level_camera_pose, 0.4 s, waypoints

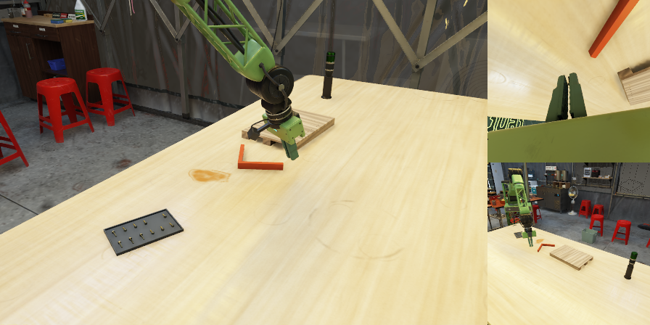R 137 447 900, 32 93 19, -51 0 86, 6. Base. Camera 506, 0 45 89, 100 0 0
R534612475532593519449500586006 B500500500

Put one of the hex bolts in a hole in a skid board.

R534612475532593519449499586000 B535528504
